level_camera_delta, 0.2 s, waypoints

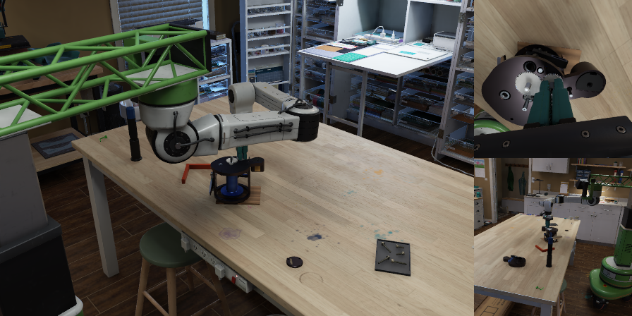R 0 745 1531, 0 100 0, 97 0 24, 7. Base. Camera 896, -1 44 90, 100 2 0

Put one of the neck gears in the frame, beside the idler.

R501504500500500500497 B500500500
